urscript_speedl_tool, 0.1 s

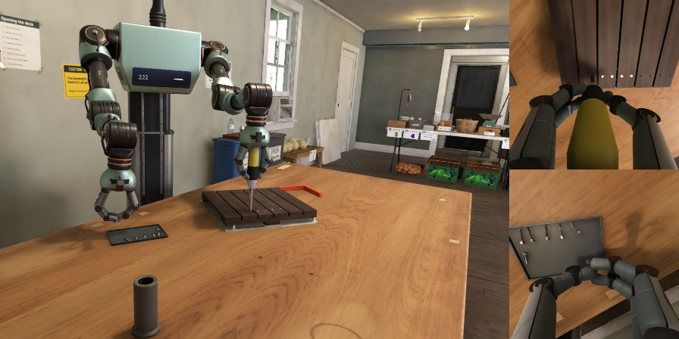R -360 364 929, -8 100 -4, -90 -9 -43, 0, tips 0 -4 129, 12 4 130, -12 3 130. L 8 244 1065, -1 100 2, 95 0 31, 23, tips 0 20 145, 12 -19 146, -12 -21 146. Base. Camera 1168, 1 21 98, 100 -5 0

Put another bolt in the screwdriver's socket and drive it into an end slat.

speedl(in_tool([0.000, 0.000, 0.000, 0.00, 0.00, 0.00]), a=5) # right
rq_move(255) # right
set_thumb([0.000, 0.000, 0.000]) # right
set_index([0.000, 0.000, 0.000]) # right
set_middle([0.000, 0.000, 0.000]) # right
speedl(in_tool([0.000, 0.000, 0.000, 0.00, 0.00, 0.00]), a=5) # left
rq_move(237) # left
set_thumb([0.000, 0.000, 0.000]) # left
set_index([0.000, 0.000, 0.000]) # left
set_middle([0.000, 0.000, 0.000]) # left
set_base([0.000, 0.000, 0.00])
